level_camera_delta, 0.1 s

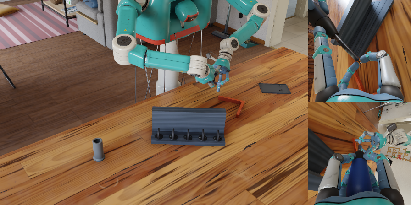R 237 720 1320, 36 61 70, 87 -50 -1, 28, tips 0 -20 123, 20 0 122, 0 21 123, -22 0 122. L 285 804 1412, -36 61 -70, -90 -1 45, 8, tips 0 11 111, 90 0 114, 0 -11 111, -90 0 114. Base. Camera 1702, 0 54 84, 100 0 0

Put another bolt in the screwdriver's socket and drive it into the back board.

R500499500500500500485t500532478i459501466m502457463r540501468 L500500500500500500501t500500500i505500497m500500500r495500495 B500500500
